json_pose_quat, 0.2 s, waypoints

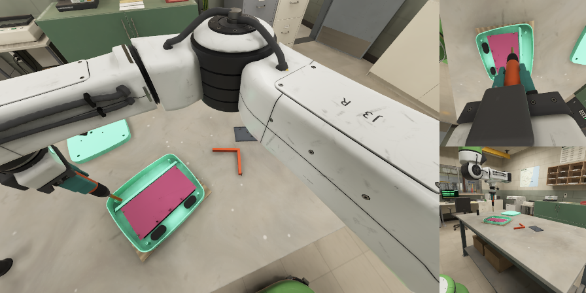R 736 429 1047, 1 -1 -100, 86 51 1, 30. Base. Head -20 56. Camera 509 171 1383, 52 -19 -83, -34 -94 0
{"arm": {"position": [0.736, 0.429, 1.047], "rotation": [0.007, 0.493, 0.870, 0.001], "gripper": 0.030}, "base": [0.000, 0.000, 0.000], "head": [-0.347, 0.979]}

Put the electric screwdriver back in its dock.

{"arm": {"position": [0.729, 0.442, 1.048], "rotation": [0.007, 0.380, 0.925, 0.001], "gripper": 0.000}}
